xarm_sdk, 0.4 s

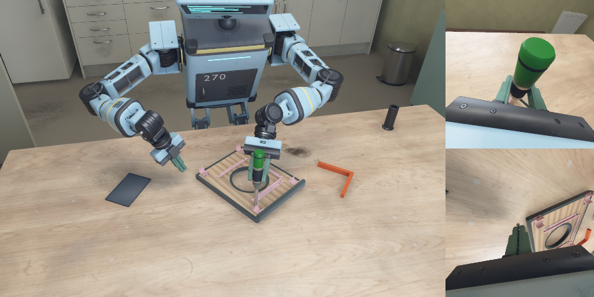R 506 -239 67, 4 43 -90, -52 78 34, 2. L 709 -24 160, 75 -36 -55, -43 -90 1, 31. Base. Camera 1480 -264 876, -79 14 -60, 18 98 -1
right.set_servo_cartesian([505.8, -238.6, 66.9, 159.1, 14.7, -151.6])
right.set_gripper_position(12)
left.set_servo_cartesian([709.1, -23.9, 159.9, 179.4, -56.8, -24.9])
left.set_gripper_position(238)
base.move(0.0, 0.0, 0.0)

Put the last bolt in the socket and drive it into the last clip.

right.set_servo_cartesian([512.3, -195.1, 69.6, 148.8, 0.9, -184.0])
right.set_gripper_position(1)
left.set_servo_cartesian([709.3, -23.8, 159.7, 179.4, -56.8, -24.9])
left.set_gripper_position(0)
base.move(0.0, -0.1, 0.0)
